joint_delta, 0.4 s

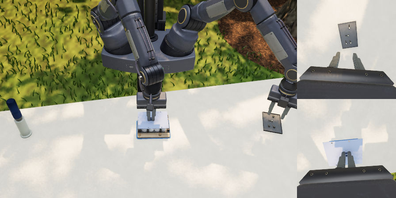R joints -38 61 -17 83 -4 47 28, 491 32 101, 0 0 -100, 7 -100 0, 7. L joints 20 43 -33 76 10 52 -73, 447 542 106, 0 0 -100, 43 90 0, 41. Torso joints 528. Base. Camera 1233 56 920, -72 -3 -69, -5 100 0

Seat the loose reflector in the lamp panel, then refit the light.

R500499500501500500500493 L522528506481511487508500 B500500500
